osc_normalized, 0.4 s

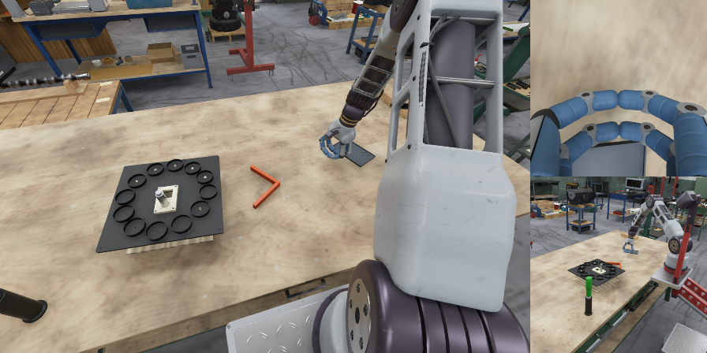R 839 -246 31, 8 15 -99, 92 37 13, 0, tips 19 -7 130, 18 6 130, -18 7 131, -18 -7 131. Base. Head -16 48. Camera 290 169 614, 64 -18 -74, -27 -96 0

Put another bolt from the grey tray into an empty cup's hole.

[-0.170, 0.097, 0.009, 0.024, -0.040, 0.604, 1.00, 0.000, 0.000, 0.000, 0.000, 0.000, 0.000, 0.000, 0.000, 0.000, 0.000, 0.000, 0.000, 0.000, 0.000, 0.000, 0.000, 0.000]
